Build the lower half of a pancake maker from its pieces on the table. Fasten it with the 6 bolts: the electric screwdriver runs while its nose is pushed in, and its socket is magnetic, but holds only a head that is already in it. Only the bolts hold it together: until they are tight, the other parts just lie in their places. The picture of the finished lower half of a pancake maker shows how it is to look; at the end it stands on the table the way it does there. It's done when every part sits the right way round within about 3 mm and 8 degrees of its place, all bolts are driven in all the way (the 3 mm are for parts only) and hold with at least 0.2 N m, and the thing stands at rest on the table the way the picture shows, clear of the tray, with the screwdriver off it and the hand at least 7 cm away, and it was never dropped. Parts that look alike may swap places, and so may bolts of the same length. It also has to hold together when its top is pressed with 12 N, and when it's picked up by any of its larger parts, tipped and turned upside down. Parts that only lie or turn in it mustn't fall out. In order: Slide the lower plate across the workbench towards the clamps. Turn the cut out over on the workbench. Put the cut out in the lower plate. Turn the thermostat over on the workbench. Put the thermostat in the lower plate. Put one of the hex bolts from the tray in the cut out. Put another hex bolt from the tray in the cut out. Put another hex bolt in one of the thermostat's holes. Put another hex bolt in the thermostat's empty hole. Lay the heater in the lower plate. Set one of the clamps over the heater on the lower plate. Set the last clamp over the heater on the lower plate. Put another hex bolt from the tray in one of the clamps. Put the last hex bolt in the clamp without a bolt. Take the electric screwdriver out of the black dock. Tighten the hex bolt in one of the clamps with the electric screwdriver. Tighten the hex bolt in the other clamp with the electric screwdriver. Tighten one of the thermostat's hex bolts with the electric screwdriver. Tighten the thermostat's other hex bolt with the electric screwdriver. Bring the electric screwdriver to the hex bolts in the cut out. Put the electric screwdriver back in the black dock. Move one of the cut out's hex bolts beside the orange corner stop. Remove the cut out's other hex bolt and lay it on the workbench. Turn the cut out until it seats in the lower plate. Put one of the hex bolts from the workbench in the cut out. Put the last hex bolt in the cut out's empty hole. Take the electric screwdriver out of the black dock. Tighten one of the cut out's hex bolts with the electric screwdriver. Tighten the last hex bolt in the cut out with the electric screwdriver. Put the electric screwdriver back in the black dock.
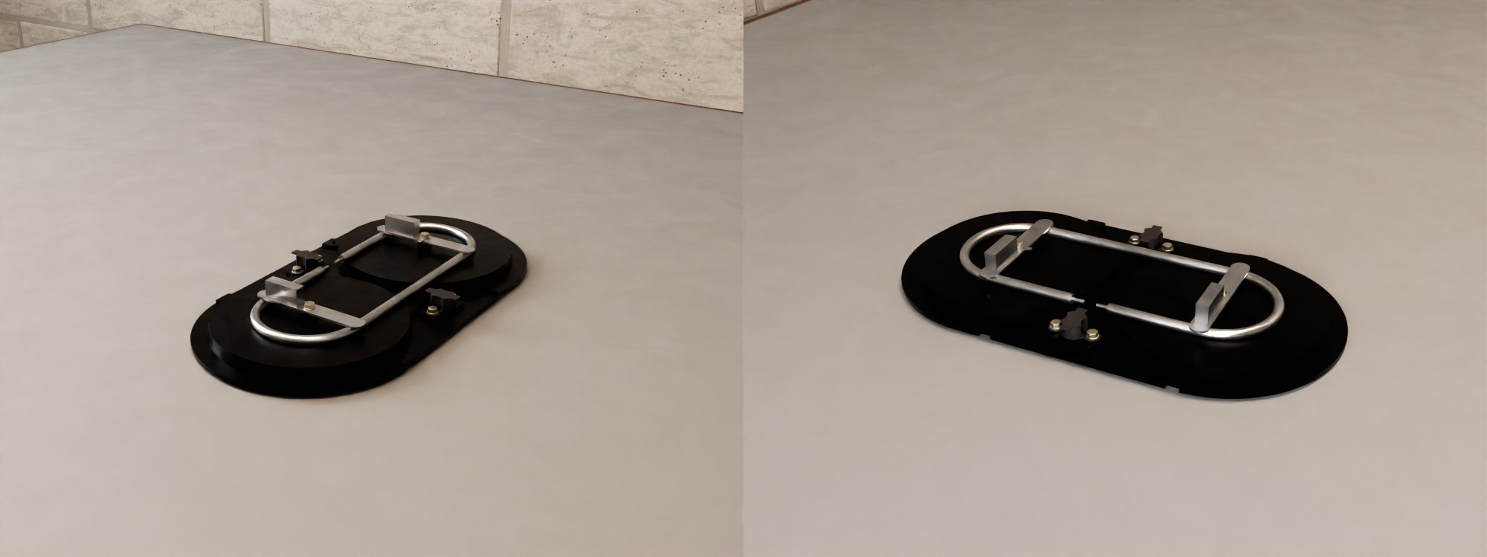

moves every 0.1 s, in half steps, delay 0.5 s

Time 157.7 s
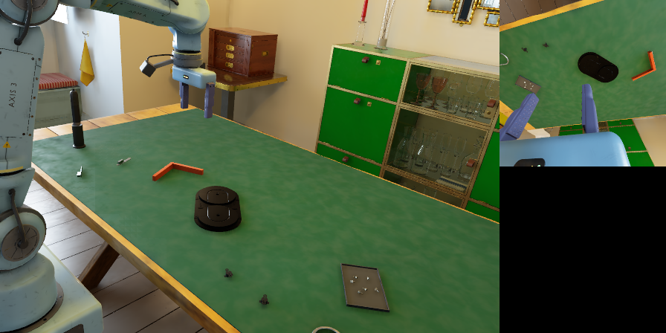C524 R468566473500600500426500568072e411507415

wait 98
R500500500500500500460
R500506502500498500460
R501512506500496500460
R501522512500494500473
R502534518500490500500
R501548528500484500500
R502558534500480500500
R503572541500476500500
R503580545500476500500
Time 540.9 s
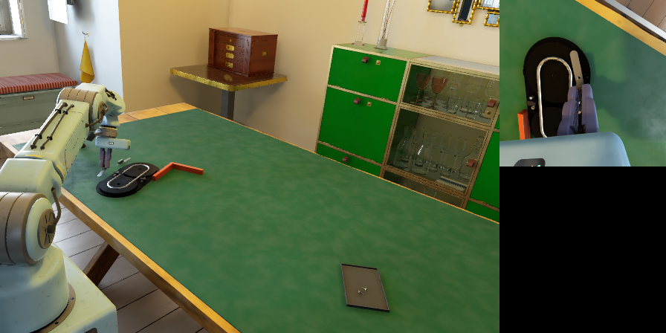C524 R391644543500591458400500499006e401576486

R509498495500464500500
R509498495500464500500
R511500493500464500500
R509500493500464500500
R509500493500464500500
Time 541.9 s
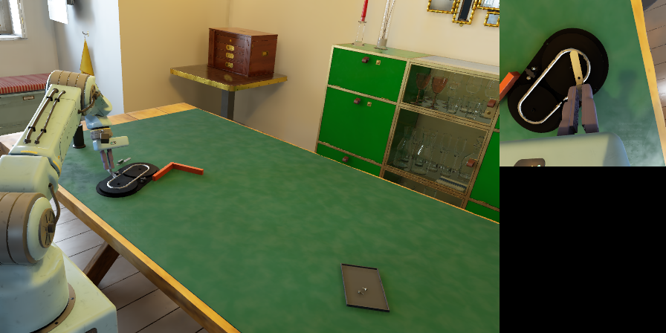C524 R397643540528591468427499432006e398563483

R509508495500466500500
R507522495500474500500
R504534496500482500500
R502532498500490500500
R500520500
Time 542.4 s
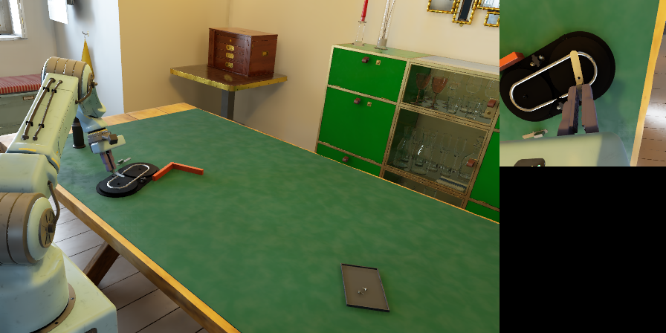C524 R400643538536591480454499411006e398556480

R500510500
hold
hold
hold
hold
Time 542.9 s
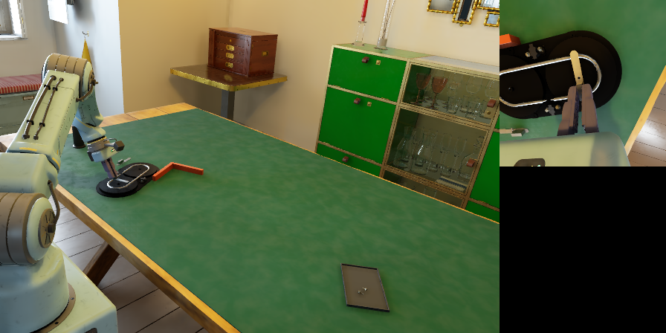C524 R401649537540591487472499404006e399556480

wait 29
R500502500
R500504500500498500500
R500504500
R500504500
hold
R500502500502498500500
R500502500
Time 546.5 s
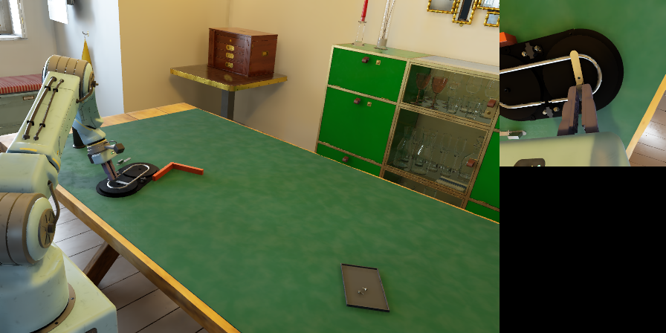C524 R401651537540591488472499404006e399557480

R500502500500500500500
hold
hold
hold
R500500500500500500508
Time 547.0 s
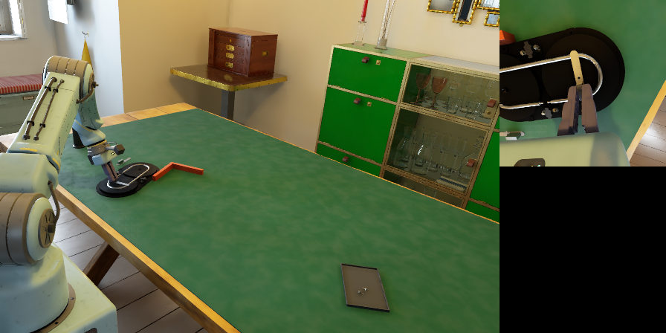C524 R401652537540591489473500404006e399557480

hold
hold
hold
hold
hold
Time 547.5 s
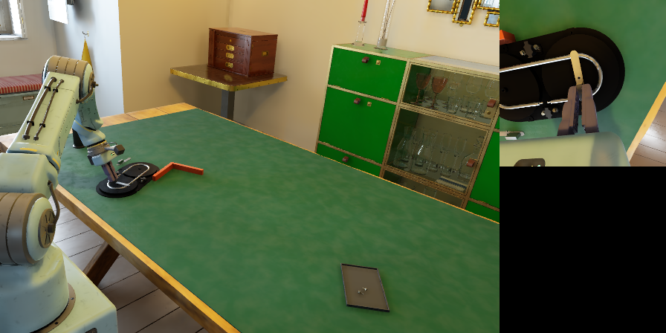C524 R401652537540591489473500404006e399557480

hold
hold
hold
hold
hold
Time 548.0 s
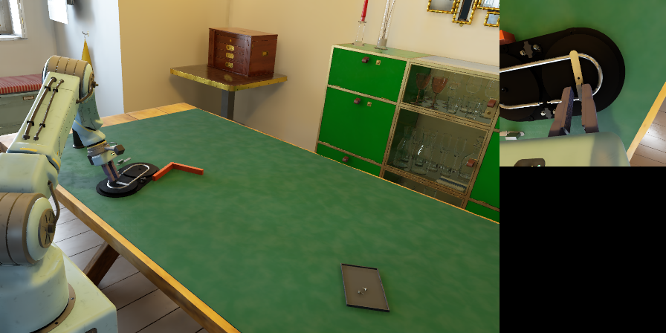C524 R401652537540591488473500404014e399557480

R500500498
R500496498
R500490498
R500482500
R500476500
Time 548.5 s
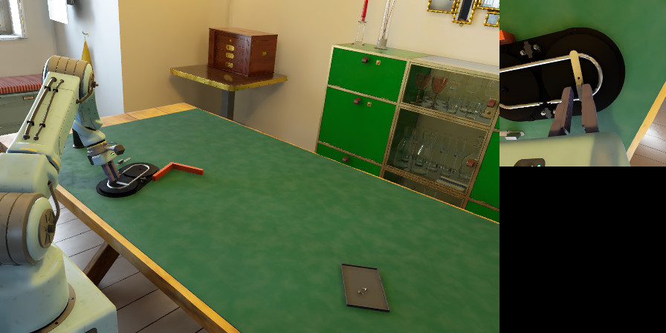C524 R401652537540591489473500404014e399557480

R500476500
R500482500
hold
R500496500
hold
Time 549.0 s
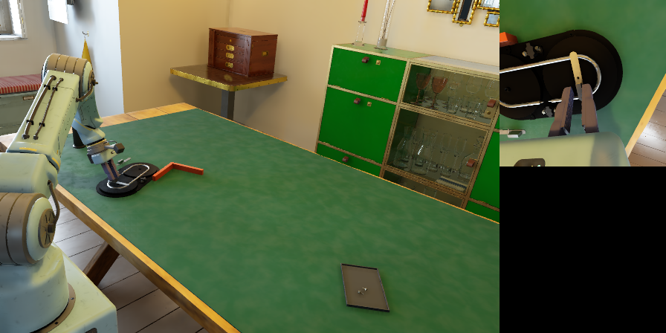C524 R401649537540591489473500404014e399554479

hold
hold
hold
hold
hold
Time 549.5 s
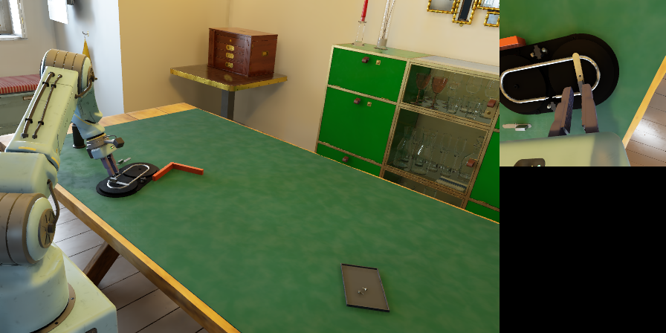C524 R401646537540591489473500404014e399553478

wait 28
R500500504500496500500
R499500508500492500500
R496500516500486500500
R495500524500478500500
R497500530500470500500
R496500534500466500500
R496500536500464500500
R498500536500466500500
R498500538502466500500
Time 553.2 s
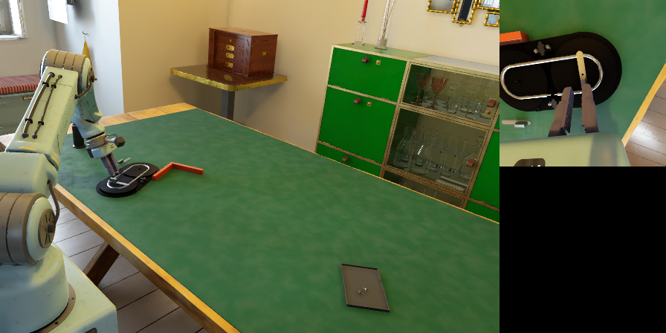C524 R401646539541591491479500402014e399553479

R496500538502464500500
R494498536500464500500
R496500536500464500500
R498500536500466500500
R496498536500466500500
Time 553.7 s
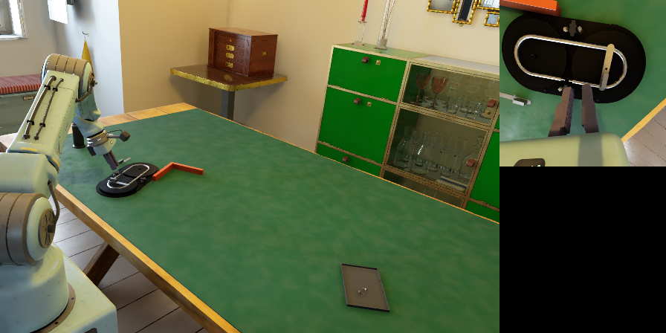C524 R400646549541591505513499401014e399557480

R494498538502464500500
R496500536502464500500
R498500536500466500500
R496498536500466500500
R494498538502464500500
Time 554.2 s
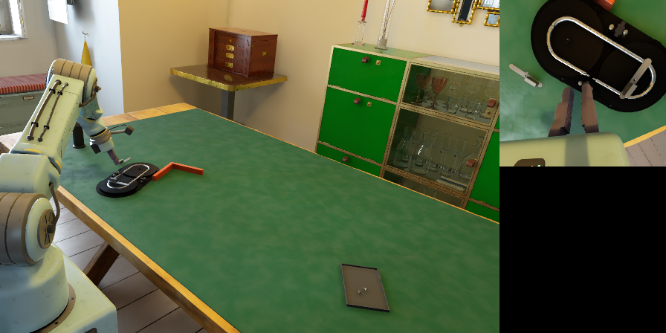C524 R398645559537591518546499411014e401560482

R496500536502464500500
R498500536500466500500
R496500536500466500500
R494504536500464500500
R496506536500464500500
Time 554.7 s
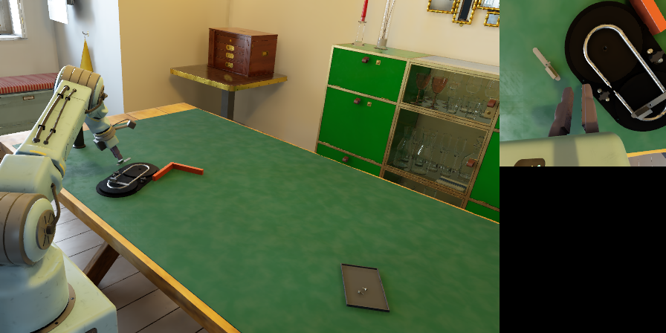C524 R397645570529591530573500432014e404565484

R499520530500472502500
R498534518502482502500
R499532510502492500500
R500520504500498500500
R500512500
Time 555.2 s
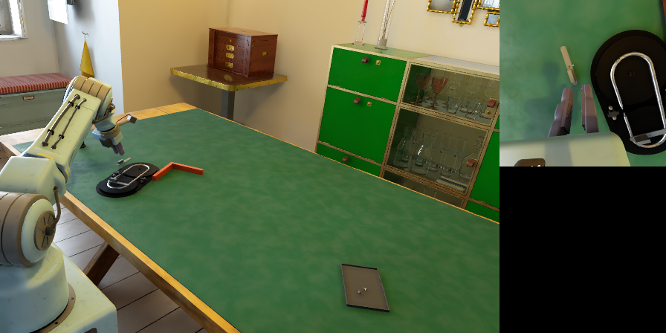C524 R396645578518591538590500457014e407571486

R500504500
hold
hold
hold
hold
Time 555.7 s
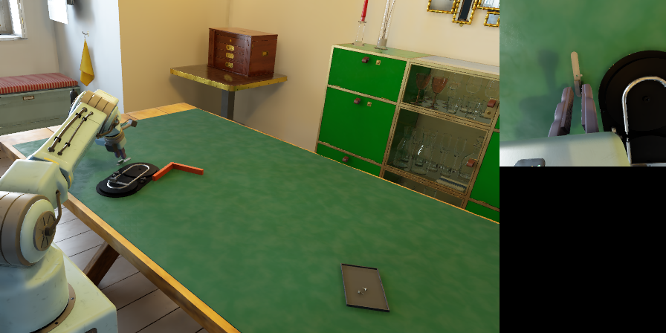C524 R395652583512591540596500471014e408580488

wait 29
R498502502500504500500
R498504504500508500500
R496504504500512500500
R496506502500512500500
R496508502500508498500
R500510500
R498510500
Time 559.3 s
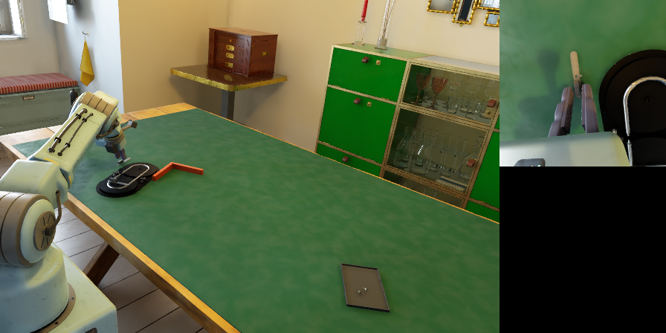C524 R395652583512591540595501469014e407582488

R500508500
R500508500
R500506500
hold
hold
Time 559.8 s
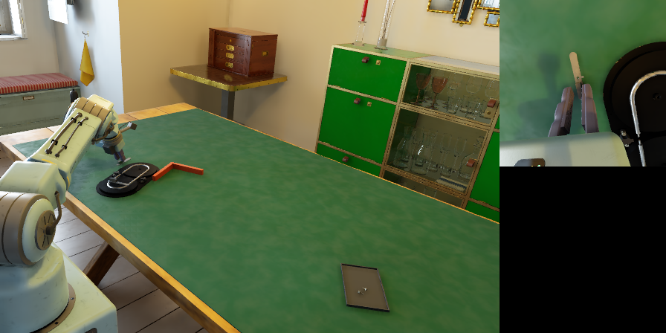C524 R394654584516591539593500462014e404585488

R500500500
hold
hold
R500500500500500500493
hold
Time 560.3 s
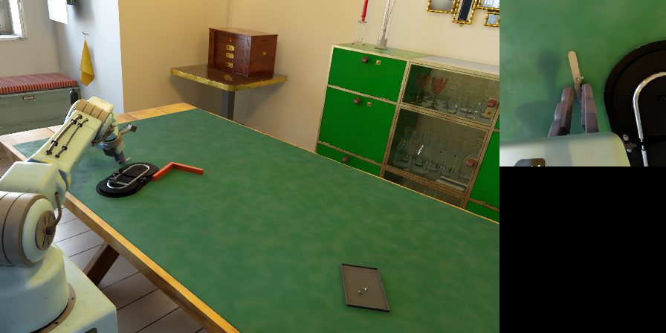C524 R394656584516591539593500462014e404586488

hold
hold
hold
R500500500500500500497
hold
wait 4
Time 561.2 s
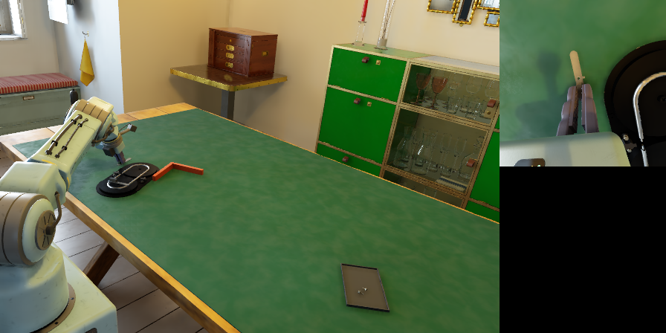C524 R394656584516591539593500462007e404586488

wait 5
R500496500
R500490500
R500478500
R500468500
R500462500
R500462500
R500472500
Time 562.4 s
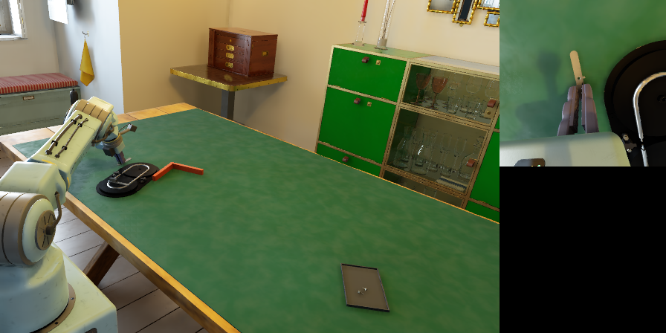C524 R394656584516591539593500462006e404585488

R500482500
R500492500
R500498500
hold
hold
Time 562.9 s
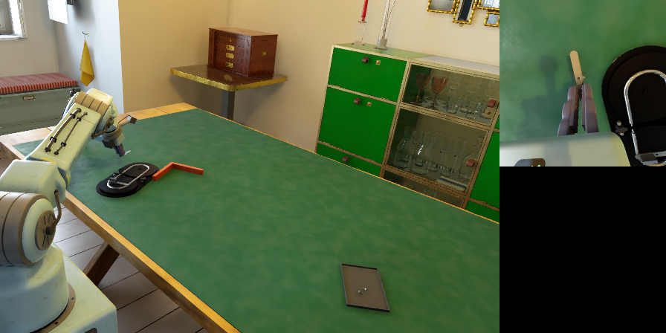C524 R394647584516591539593500462006e405579487

hold
B500502500
B500512500
B500527500
B500540500
B499546500
B499544500
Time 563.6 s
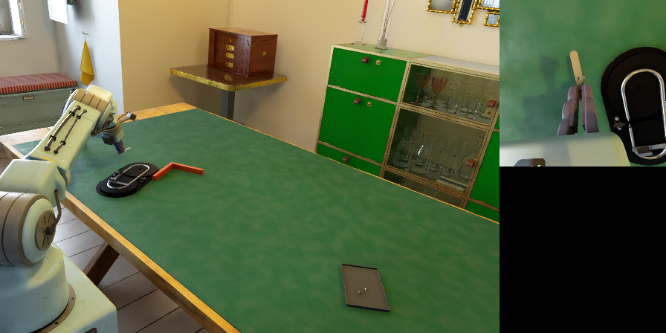C524 R394645584516591539593500462006e405578487

B500534500
B500519500
hold
hold
hold
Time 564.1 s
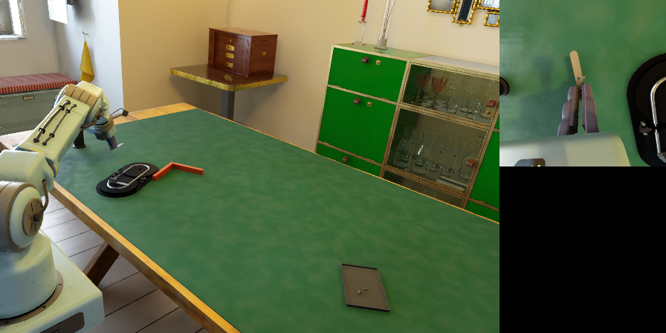C524 R380645596516591539593500462006e389579501

hold
hold
hold
hold
hold
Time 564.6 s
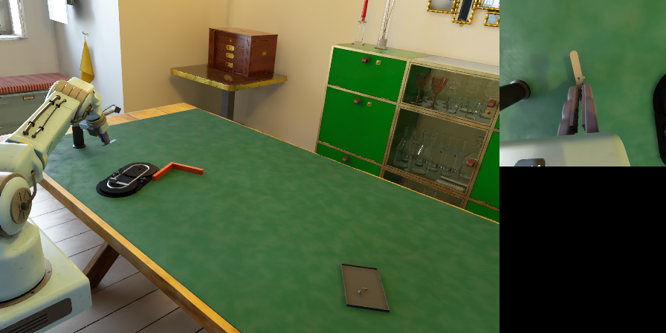C524 R375645601516591539593500462006e386578504

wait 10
R502500498500502500500
R505500494500506500500
R511498489500514500500
R518498482500522500500
R525498479500530500500
R529498475500534500500
R529498471500536500500
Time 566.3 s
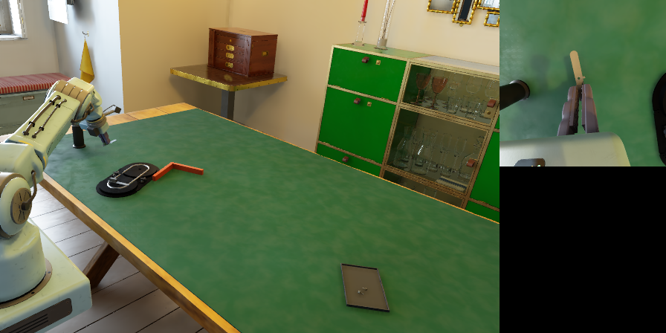C524 R375645601516591539592500462006e386578504

R529498471500536500500
R529500471500536500500
R529498471500536500500
R531498471500536500500
R531498473500536500500
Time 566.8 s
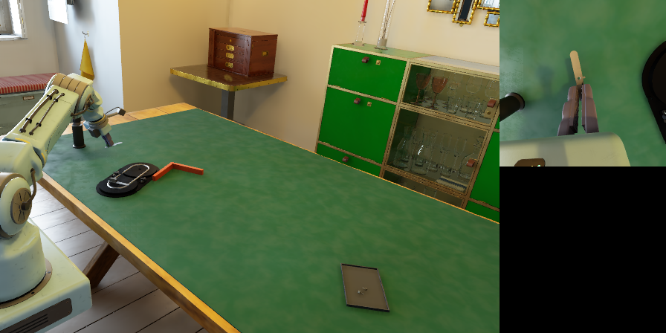C524 R382645595526591533579500439006e387571503

R529498473498536500500
R529498471498536498500
R529498471500536498500
R529496471500538500500
R529498471500538500500
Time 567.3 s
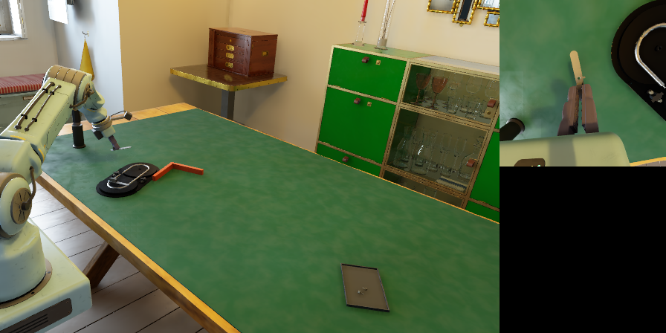C524 R390644588534591524557501418006e387567502

R531500471500536500500
R529498471500536500500
R531498473500536500500
R531500473500536500500
R531504473498536500500
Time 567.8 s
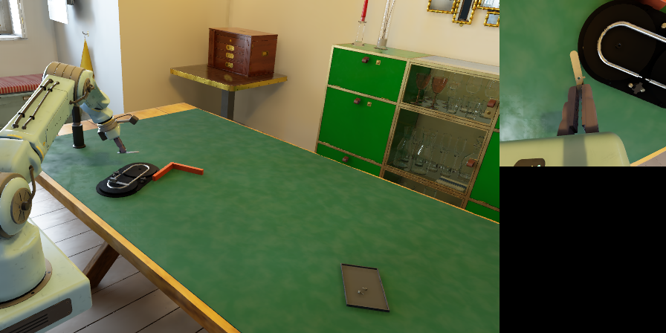C524 R398644580541591510524500403006e388565501

R525516477498530500500
R516532484500522500500
R509532491500512500500
R504524496
R500514498
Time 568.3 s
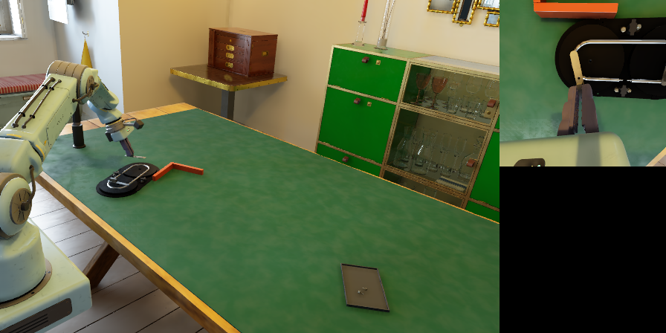C524 R406643572542591496489500401006e391564500

hold
hold
hold
hold
hold
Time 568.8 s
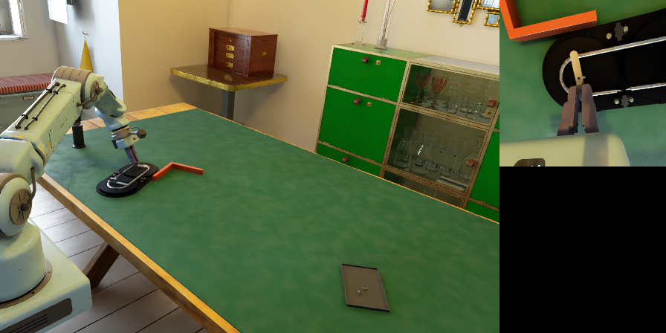C524 R411650568541591488472500404006e393568502

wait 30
R500502500
hold
R500504500500502500500
R500504500
R500504500
R500502500
hold
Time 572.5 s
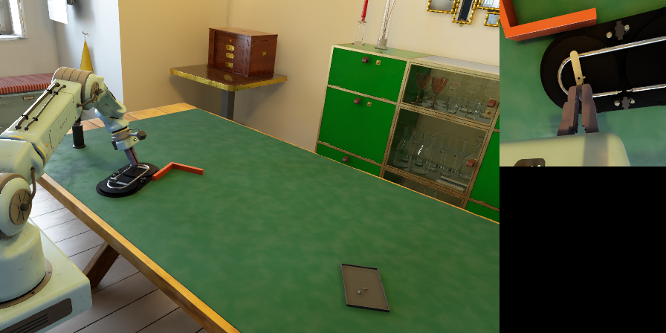C524 R410651568541591488472500404006e393568502

hold
hold
hold
hold
R500502500500500500508
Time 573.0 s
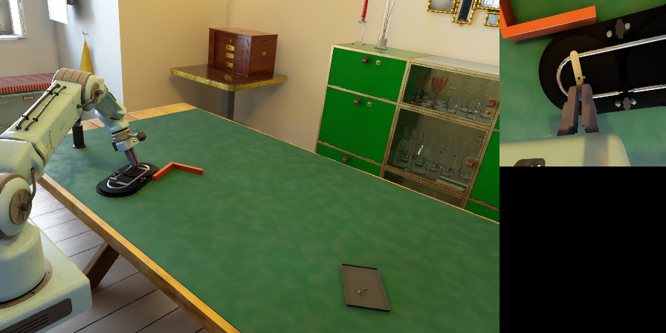C524 R410652568541591488471500404006e393569502

hold
hold
hold
hold
hold
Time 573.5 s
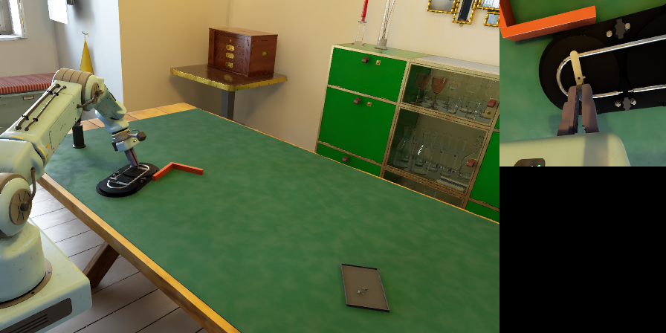C524 R410652568541591488471500404006e393569502

hold
hold
hold
hold
hold
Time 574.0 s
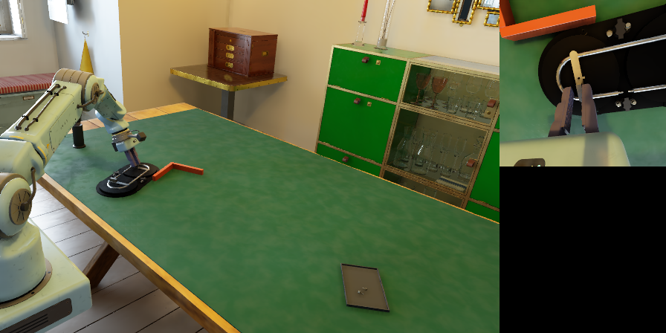C524 R410652568541591488471500404014e393569502

R498498498
R498496498
R498492498
R500486498
R500476498
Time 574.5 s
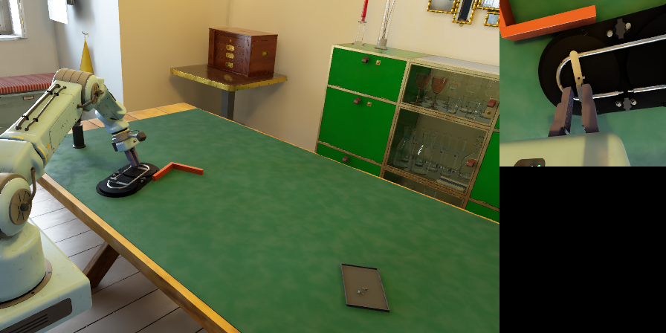C524 R410652568541591488471500404014e393569502

R500476500
R500482500
R500490500
hold
hold
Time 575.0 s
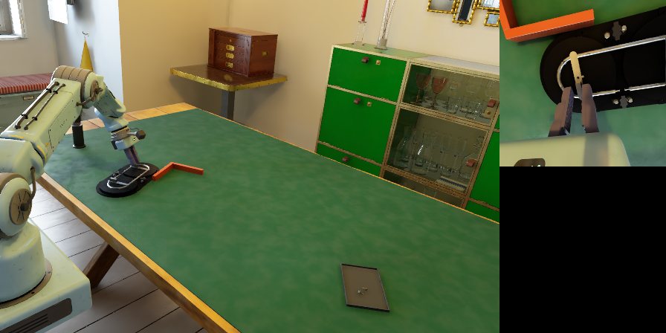C524 R410648568541591488472500404014e393566501

R500500500
hold
hold
hold
hold
hold
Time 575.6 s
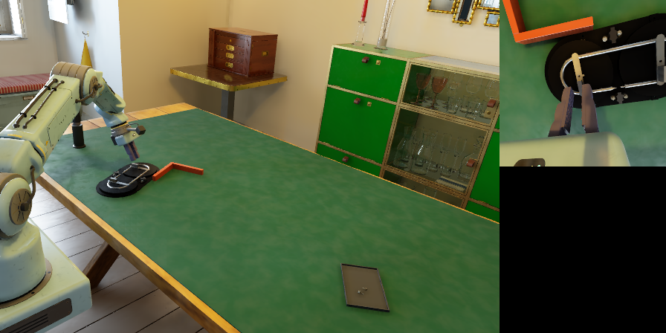C524 R410646568541591488471500404014e393564501

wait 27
B500494500
B500483500
B501471500
B501459500
B500451500
B500444500
B500440500
B500439500
B501443500
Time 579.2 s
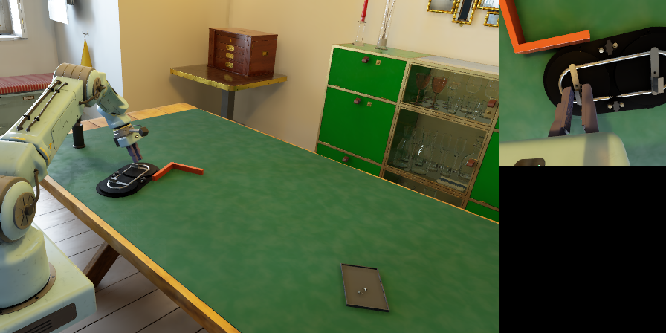C524 R417646562541591488471500404014e401564493

B501446500
B500453499
B500464499
B500475500
B500486501
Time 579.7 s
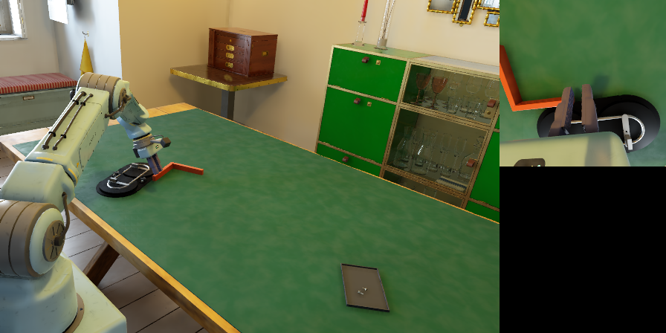C524 R438646542541591488471500404014e420564475

hold
hold
hold
hold
hold
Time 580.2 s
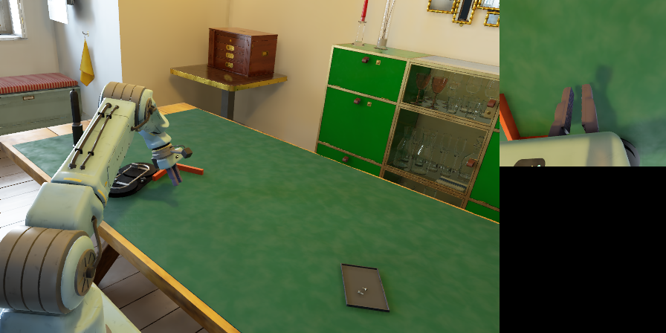C524 R455646527540591488471500404014e438564460

hold
hold
hold
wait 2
R500500500500500500503
R504500496500500500503
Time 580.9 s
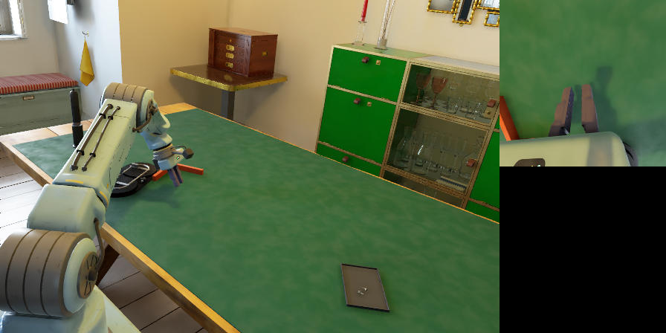C524 R456646526541591488471500404014e438564459

R509500493500500500496
R518500484
R531500473500502498500
R546498463
R556498454498500498500
R567496445498502498500
R573496440498502498500
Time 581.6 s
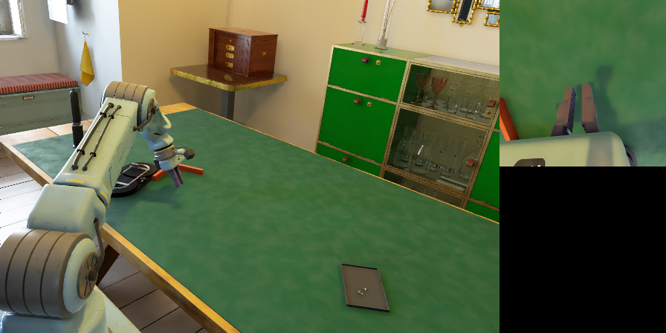C524 R457646525541591488472500404012e439563459

R575498438498502496500
R573500438
R575498438498502498500
R577498438498502496500
R573500438
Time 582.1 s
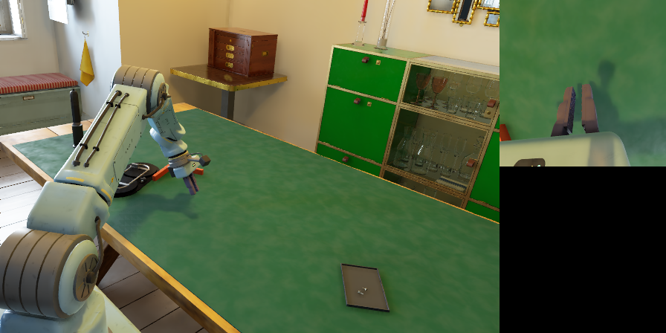C524 R474645511542589486470500405012e449551453

R574498436500502498500
R575498438498502498500
R575498438498502496500
R573500438
R574498436498502498500
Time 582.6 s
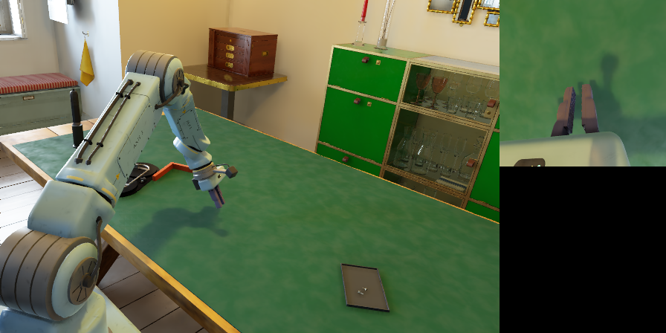C524 R493645496545588485469500405012e456544447

R575498438498502496500
R575498438498502496500
R575498440
R575498438500502498500
R576498436500502496500
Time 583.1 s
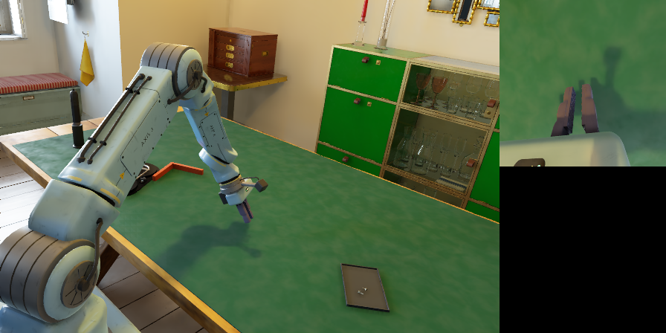C524 R514645478547587484467500406012e466538440

R575498438498502496500
R575500438
R576500436498502496500
R576498436
R575496440498502496500
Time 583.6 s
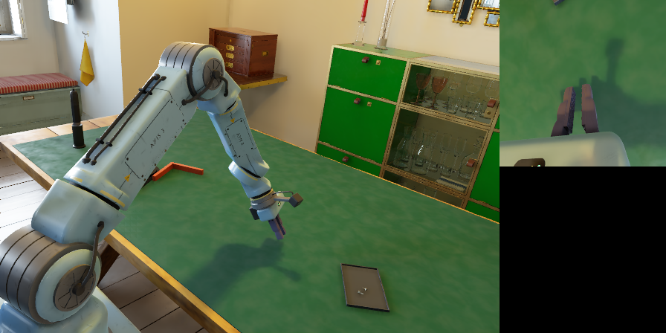C524 R535644461549585482465500406012e477536433

R575496440
R575500440498500496500
R564506447495502489500
R546516463492502479500
R524520483489500471500
